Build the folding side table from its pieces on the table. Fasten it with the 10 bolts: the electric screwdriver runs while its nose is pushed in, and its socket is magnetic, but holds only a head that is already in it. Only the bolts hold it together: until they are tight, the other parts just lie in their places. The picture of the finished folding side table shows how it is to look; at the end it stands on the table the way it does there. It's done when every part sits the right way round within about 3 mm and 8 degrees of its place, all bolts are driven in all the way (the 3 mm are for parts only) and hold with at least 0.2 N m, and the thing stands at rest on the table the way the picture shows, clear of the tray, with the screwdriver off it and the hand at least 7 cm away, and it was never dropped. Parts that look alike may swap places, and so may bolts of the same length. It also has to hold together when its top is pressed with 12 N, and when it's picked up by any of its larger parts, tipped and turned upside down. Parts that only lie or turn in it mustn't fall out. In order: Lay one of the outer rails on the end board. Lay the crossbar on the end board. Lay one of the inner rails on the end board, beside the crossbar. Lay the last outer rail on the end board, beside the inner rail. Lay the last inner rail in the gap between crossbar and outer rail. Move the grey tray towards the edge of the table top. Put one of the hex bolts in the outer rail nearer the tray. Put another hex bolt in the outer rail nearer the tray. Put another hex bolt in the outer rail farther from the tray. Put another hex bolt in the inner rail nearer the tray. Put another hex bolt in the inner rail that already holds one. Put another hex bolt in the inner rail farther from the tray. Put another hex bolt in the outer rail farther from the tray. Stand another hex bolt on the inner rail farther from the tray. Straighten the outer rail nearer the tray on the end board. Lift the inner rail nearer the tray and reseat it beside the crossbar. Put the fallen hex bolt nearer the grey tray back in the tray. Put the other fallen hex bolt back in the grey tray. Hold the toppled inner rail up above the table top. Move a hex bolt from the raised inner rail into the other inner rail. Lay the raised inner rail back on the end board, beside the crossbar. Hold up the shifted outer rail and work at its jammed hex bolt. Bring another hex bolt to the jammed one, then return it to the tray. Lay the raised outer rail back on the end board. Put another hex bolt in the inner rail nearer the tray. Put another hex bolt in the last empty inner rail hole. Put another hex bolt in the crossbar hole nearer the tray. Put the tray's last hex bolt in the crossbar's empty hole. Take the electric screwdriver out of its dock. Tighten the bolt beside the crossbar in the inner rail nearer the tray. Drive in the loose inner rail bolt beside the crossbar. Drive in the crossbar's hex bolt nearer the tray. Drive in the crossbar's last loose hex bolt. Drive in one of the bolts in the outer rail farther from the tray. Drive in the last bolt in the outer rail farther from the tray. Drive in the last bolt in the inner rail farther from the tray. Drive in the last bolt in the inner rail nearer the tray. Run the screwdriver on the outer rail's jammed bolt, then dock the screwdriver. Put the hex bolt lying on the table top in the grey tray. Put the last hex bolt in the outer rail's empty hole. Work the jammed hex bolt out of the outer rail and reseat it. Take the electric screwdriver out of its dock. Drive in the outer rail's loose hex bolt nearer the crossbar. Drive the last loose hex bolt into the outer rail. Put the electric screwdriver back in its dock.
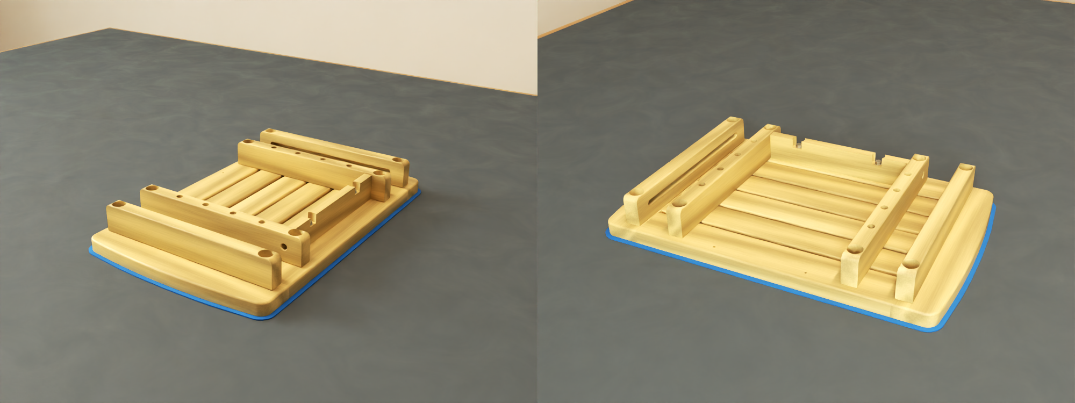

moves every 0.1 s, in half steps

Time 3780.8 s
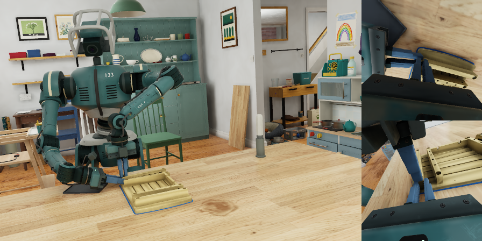C509 R437604555588533533534502406013e348572598 L437599556501600500591499542006e491508593

hold
hold
hold
hold
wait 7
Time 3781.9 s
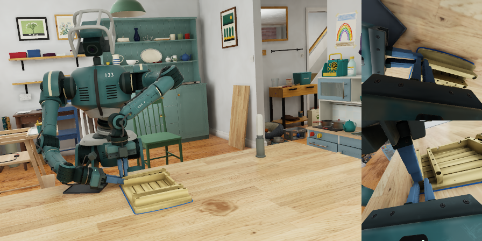C509 R437604555588533533534502406013e348572598 L437599556501600500591499542006e491508593

hold
hold
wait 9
R496514502
hold
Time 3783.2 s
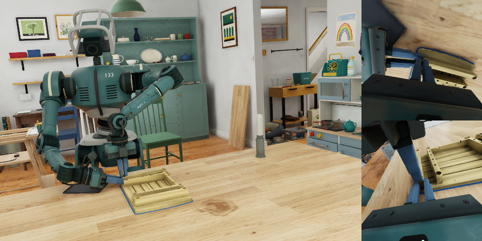C509 R437604555588533533534502406013e348572598 L437599556501600500591499542006e491508593

hold
L501494498
hold
hold
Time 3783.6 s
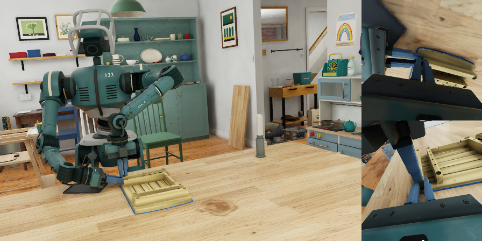C509 R437604555588533533534502406013e348572598 L437599556501600500591500542006e491508593

hold
hold
hold
hold
hold
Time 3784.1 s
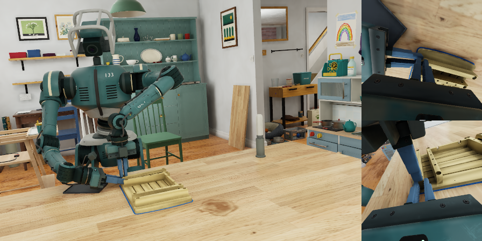C509 R437604555588534533534502406013e348572598 L437599556500600500591500542006e491508593

hold
hold
hold
hold
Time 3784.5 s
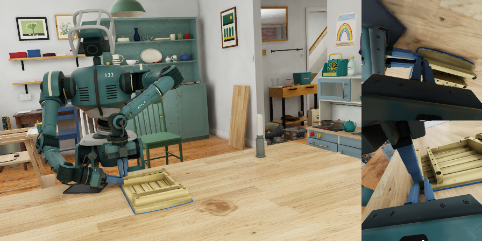C509 R437604555588534533534502406013e348572598 L437599556500600500591500542006e491508593

hold
hold
hold
hold
hold
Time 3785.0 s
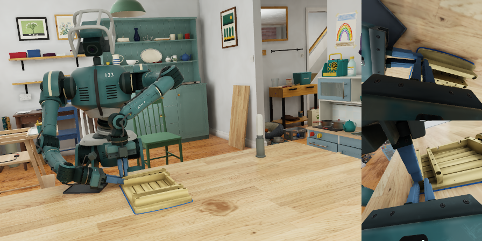C509 R437604555588534533534502406013e348572598 L437599556500600500591500542006e491508593

hold
hold
hold
hold
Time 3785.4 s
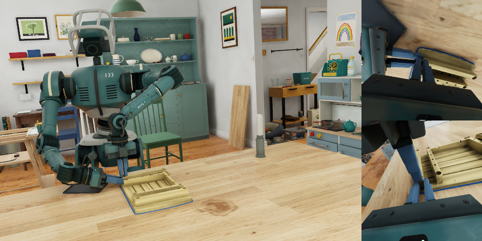C509 R437604555588534533534502406013e348572598 L437599556500600500591500542006e491508593

hold
hold
hold
hold
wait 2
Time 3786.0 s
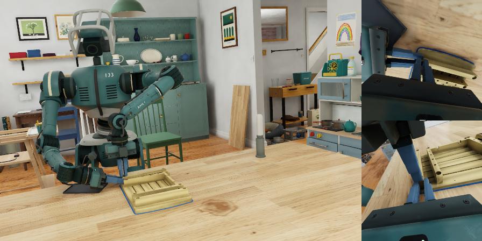C509 R437604555588534533534502406013e348572598 L437599556500600500591500542006e491508593

hold
hold
hold
hold
hold
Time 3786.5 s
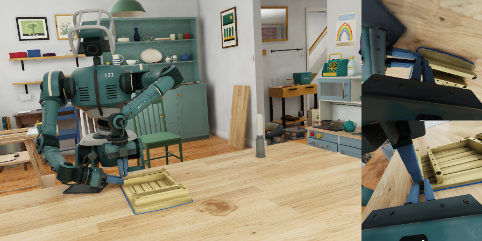C509 R437604555588534533534502406013e348572598 L437599556500600500591500542006e491508593

hold
hold
hold
hold
